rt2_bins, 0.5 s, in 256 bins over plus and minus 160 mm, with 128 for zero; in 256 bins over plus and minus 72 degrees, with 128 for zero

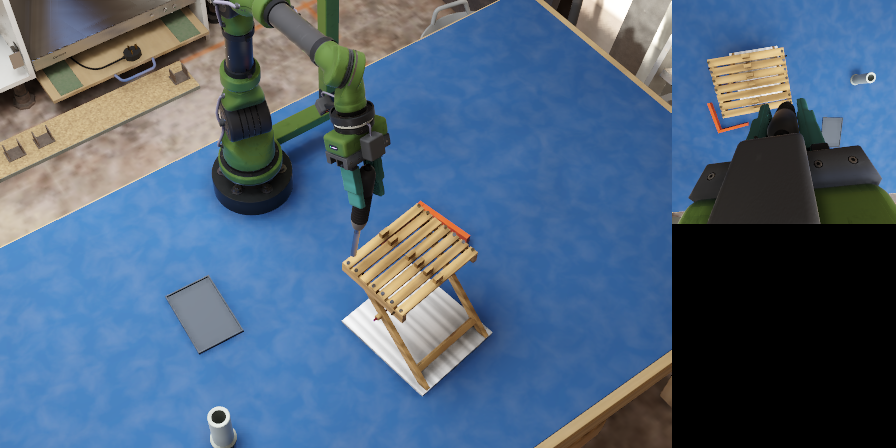R 396 0 390, 40 -7 -92, 15 -98 14, 34. Camera 1139 -574 1605, -48 33 -81, 57 82 0

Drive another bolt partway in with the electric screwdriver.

0 127 116 125 139 130 128 254
